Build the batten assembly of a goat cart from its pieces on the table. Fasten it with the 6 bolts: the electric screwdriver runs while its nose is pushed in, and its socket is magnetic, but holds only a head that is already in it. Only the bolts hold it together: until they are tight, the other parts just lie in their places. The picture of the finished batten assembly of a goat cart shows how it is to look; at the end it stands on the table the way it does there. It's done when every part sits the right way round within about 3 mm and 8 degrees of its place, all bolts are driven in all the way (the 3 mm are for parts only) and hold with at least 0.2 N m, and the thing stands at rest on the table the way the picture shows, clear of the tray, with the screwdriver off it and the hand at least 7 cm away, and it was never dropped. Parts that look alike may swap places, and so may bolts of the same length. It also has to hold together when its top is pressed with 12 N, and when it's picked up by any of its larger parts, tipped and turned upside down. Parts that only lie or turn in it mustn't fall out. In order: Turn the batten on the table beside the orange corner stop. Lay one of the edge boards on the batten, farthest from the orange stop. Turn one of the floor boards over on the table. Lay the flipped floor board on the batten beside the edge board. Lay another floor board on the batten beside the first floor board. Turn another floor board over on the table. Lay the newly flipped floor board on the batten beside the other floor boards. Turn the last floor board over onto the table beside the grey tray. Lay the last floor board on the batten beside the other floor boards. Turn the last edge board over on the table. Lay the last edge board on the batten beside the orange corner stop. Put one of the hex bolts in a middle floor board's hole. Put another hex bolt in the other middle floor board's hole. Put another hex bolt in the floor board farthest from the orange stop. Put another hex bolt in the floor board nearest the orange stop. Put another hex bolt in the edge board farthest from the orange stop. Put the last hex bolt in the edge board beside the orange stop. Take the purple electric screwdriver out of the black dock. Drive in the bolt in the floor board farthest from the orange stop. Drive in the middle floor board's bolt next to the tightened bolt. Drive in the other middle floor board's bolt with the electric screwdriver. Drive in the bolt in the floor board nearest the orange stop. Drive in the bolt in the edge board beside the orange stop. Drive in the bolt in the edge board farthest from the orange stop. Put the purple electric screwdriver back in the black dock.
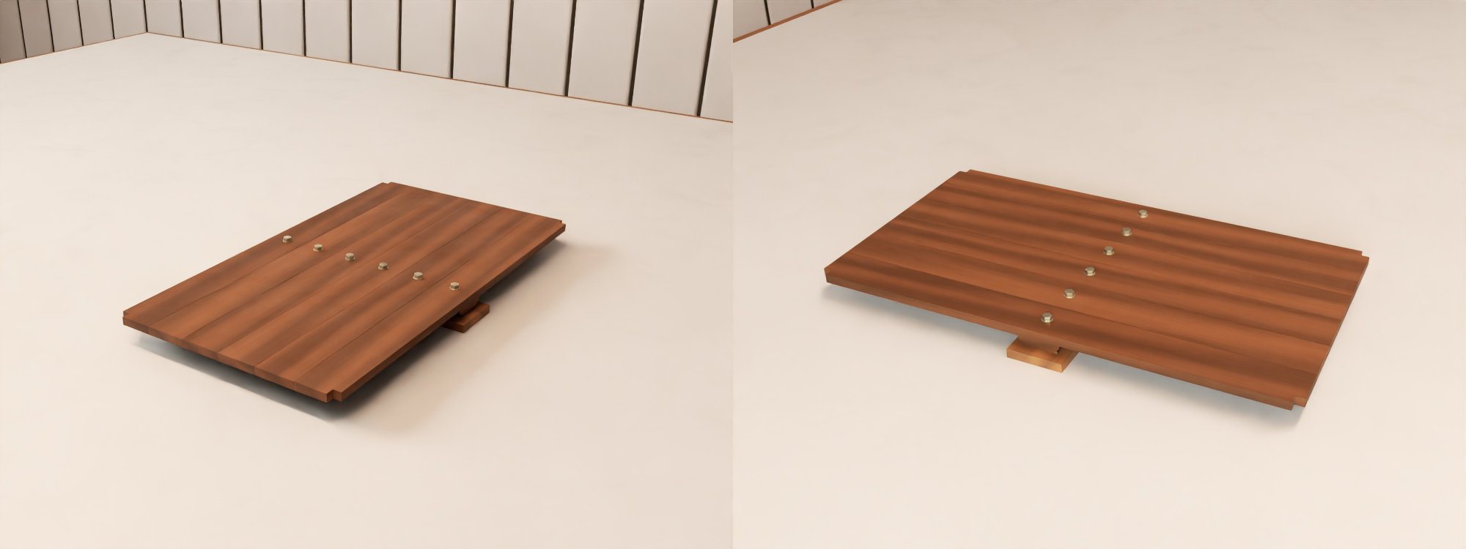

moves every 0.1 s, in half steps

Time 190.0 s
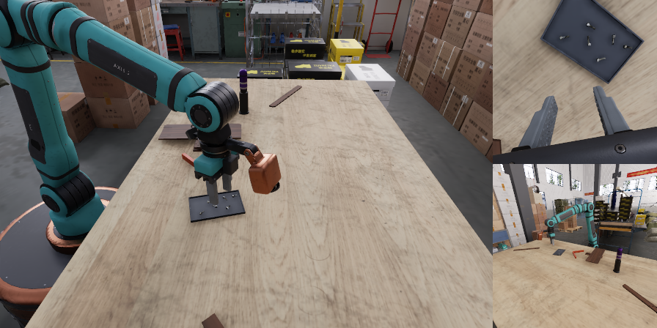C535 R482622385501600501552499585046

R493508366497526499500
R490508367498526501500
R489504369497524500500
R489506371498524501500
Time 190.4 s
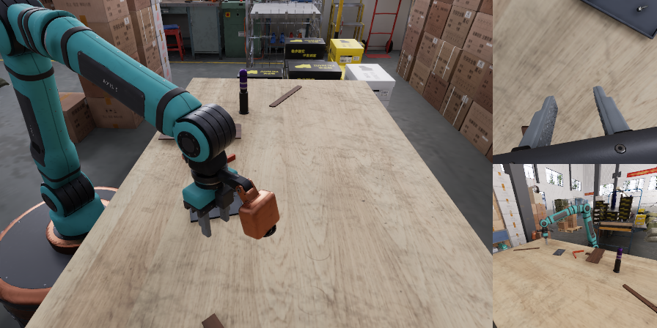C535 R481624362501600500565499576046

R491508370497522500500
R491512369499522501500
R492516373499520499500
R491526376499518499500
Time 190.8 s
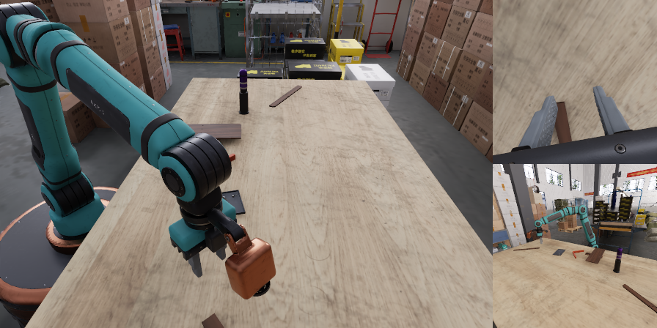C535 R480626339500600500575500566046

R490542387499514499500
R491558414497512500500
R494566447499508502500
R497556478
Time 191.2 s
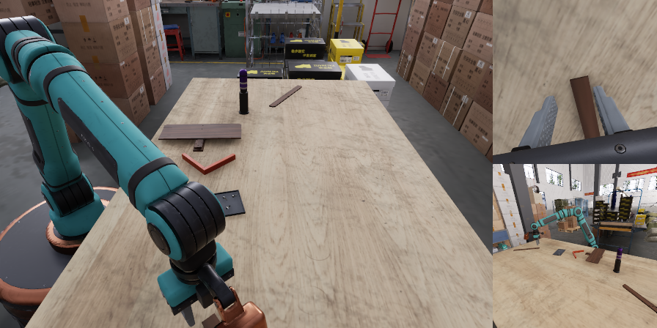C535 R478635322501600500580500560046

R499540492
R498518499498500499500
hold
hold
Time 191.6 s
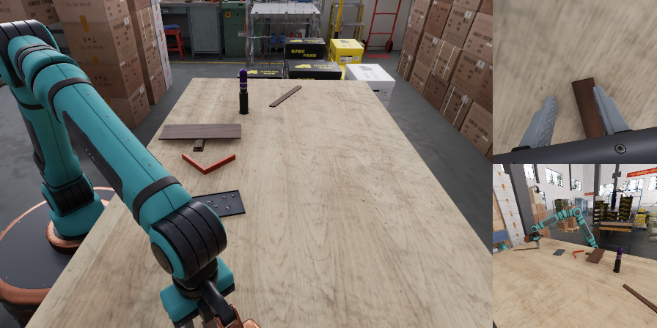C535 R478641321500600500580500560046

hold
hold
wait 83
R499498502500500500496
R501500506
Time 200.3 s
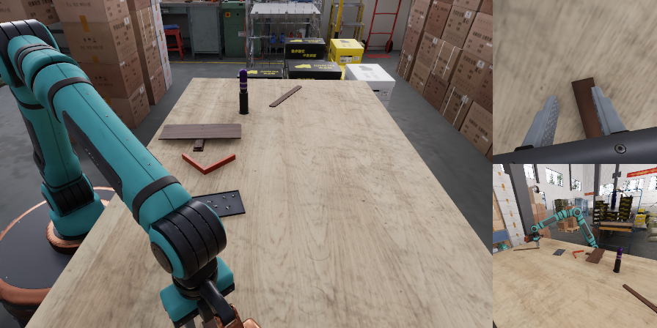C535 R478641321501600499580500560042

R504502508
R506506509
R506506509
R506508509
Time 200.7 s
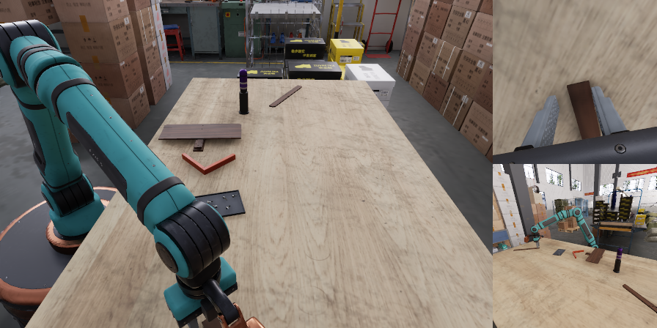C535 R479642322500600499580500560042

R506508509
R504508508
R504506505
R500506503
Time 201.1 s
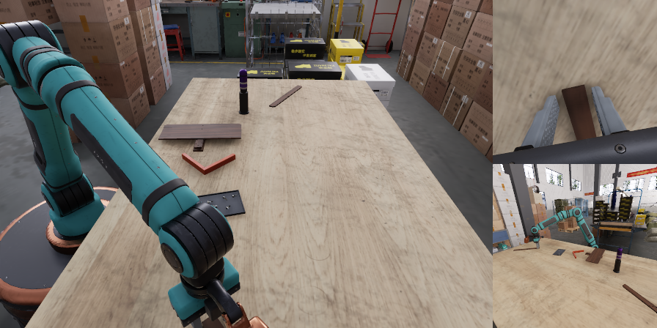C535 R481644323500600499580500560042

R498506503
R498508503
R498506503
R499508502
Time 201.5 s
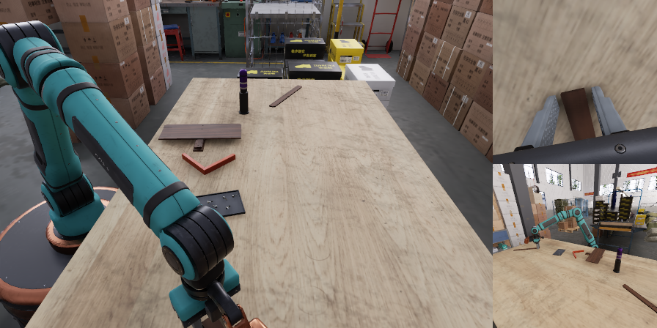C535 R481646323500600499580500560042

R499510502
R499496502
hold
hold
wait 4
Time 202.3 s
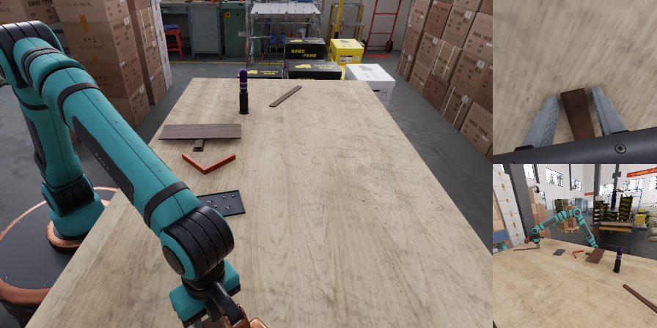C535 R481646323500600499580500560042

R497496500500500500497
hold
R500496500500500500497
hold
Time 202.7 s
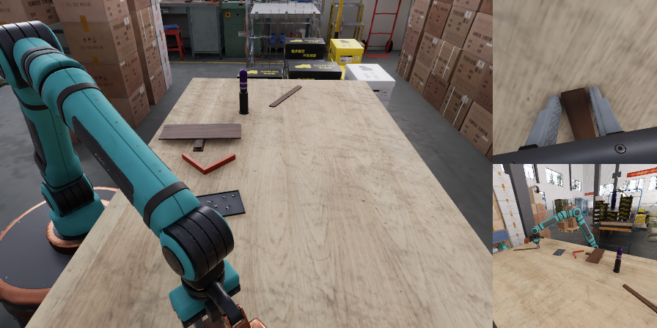C535 R481646323500600500580500560036

R499496502500500500497
hold
R497496500500500500497
R499496502
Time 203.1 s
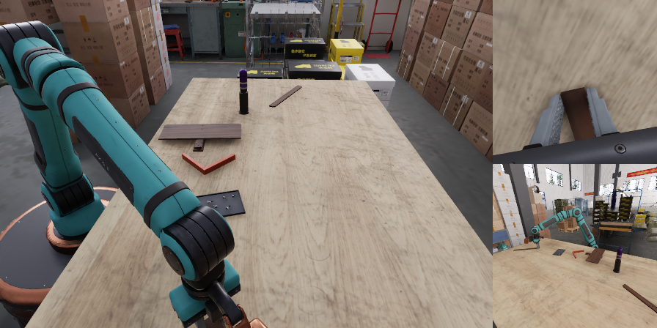C535 R481646323500600500580500560030

R499498502500500500497
hold
R499498502498500499497
hold
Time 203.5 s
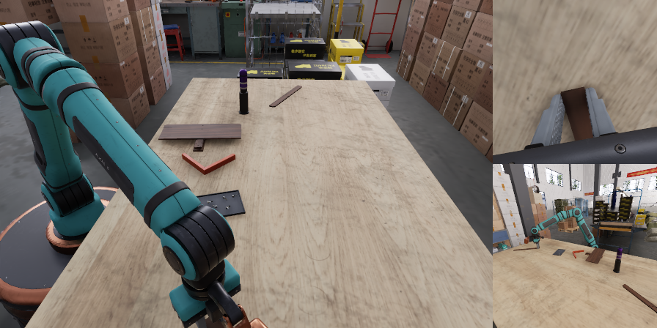C535 R481646323500600499580500560028

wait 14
R499496502
R497488500
R497476500
R496456502500502500500
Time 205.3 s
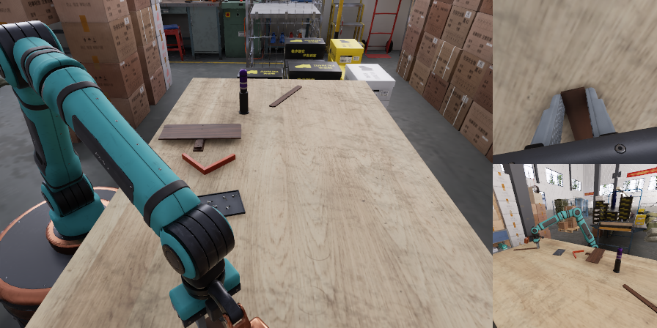C535 R481645323500600499580500560028

R496438505502504501500
R498414513509512504500
R500392520517522510500
R498374530530538516500
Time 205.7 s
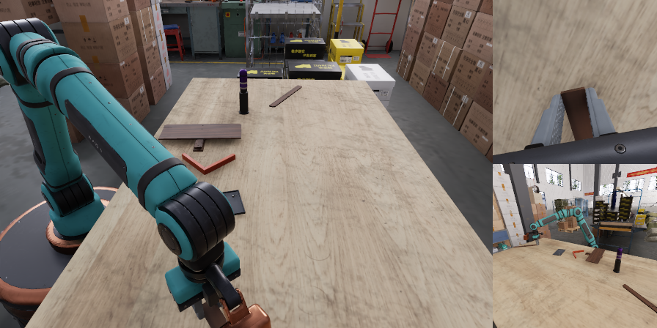C535 R480634324499600502583500556028

R498364537541550522500
R498358545549562519500
R501360551554568516500
R503366558556574509500
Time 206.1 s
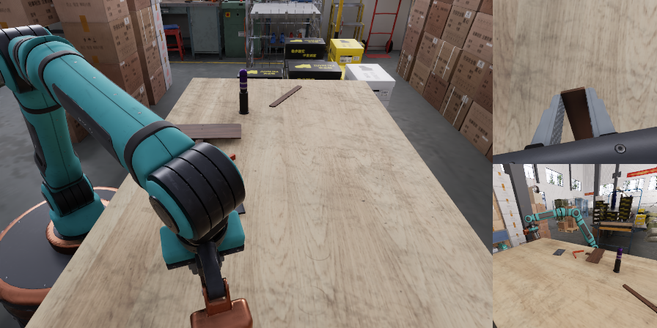C535 R481611331493596528596499528028

R506374561554576505500
R509384563555576498500
R508390564552578492500
R508398566550578484500
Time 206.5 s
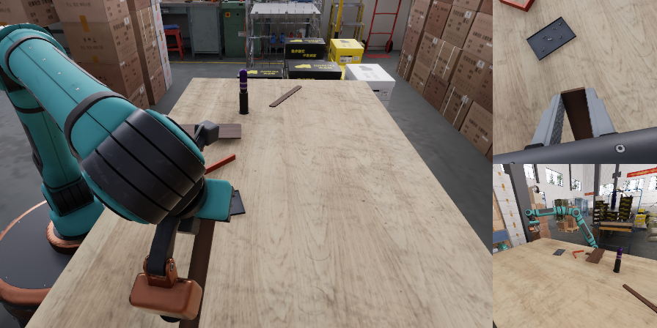C535 R482588342515579559597499477028

R510402566546580479500
R510412567543578473500
R510420567543580469500
R506436566539578461500
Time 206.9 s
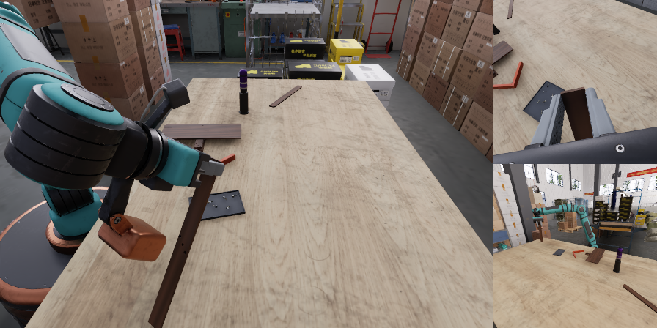C535 R484572354554557562576499435028

R505450567534578457500
R503470568530576452500
R504484570527574448500
R504502566522564444500
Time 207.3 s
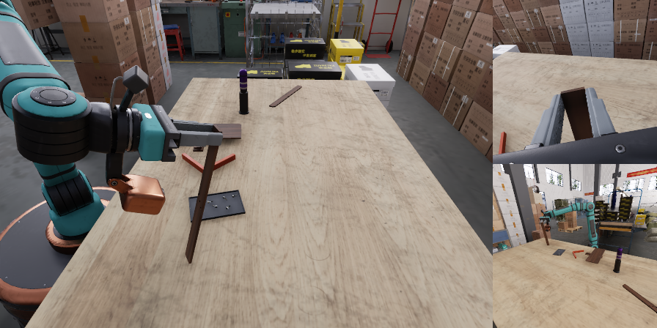C535 R486565365589526538539499408028

R504514562518552442500
R501526557514540442500
R496536552513526437500
R480540543511514439500
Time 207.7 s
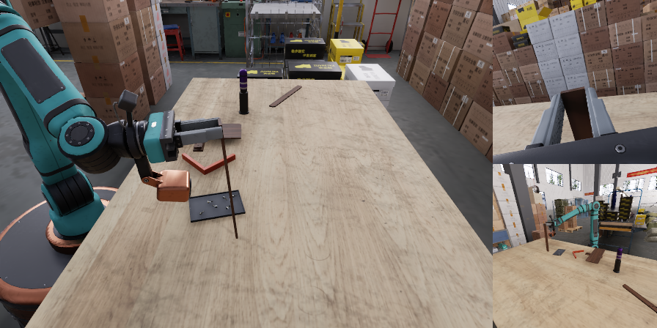C535 R487569376598489514514500401028

R455538522506506456500
R431530504502502480500
R412522492500500504500
R409522490498498520500
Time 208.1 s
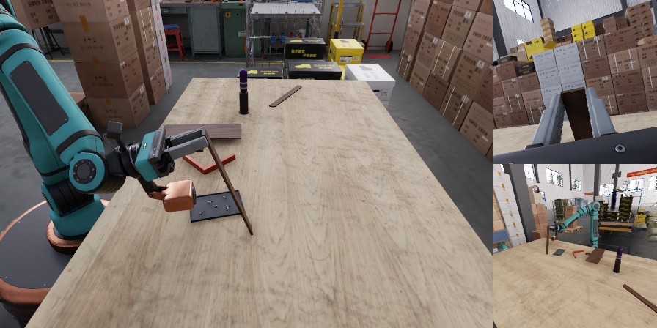C535 R477575378595471511511500401028

R406528492496498534500
R404538493495500546500
R396552494493500560500
R388568491491500571500
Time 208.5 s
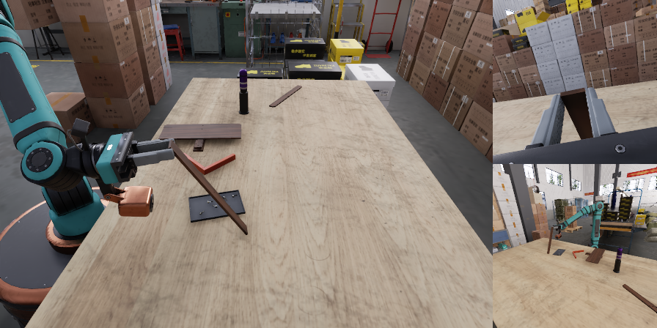C535 R460582376599495512512500401028

R383588488488500583500
R385602488487500589500
R393610487489502593500
R403612488488502595500
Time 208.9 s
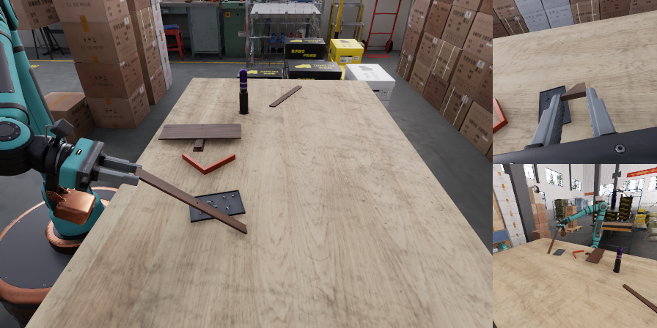C535 R440598374589544511512500401028

R413614485488502597500
R423618485487500597500
R433624484489500595500
R443624487487500593500
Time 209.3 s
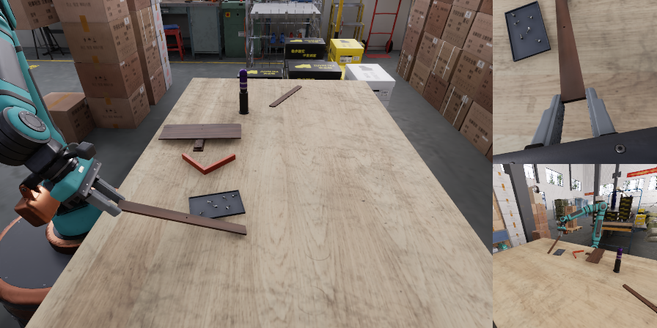C535 R426619372551586506512500401028

R457622491490500587500
R468610496489500575500
R482592500494498554500
R488570503496498534500
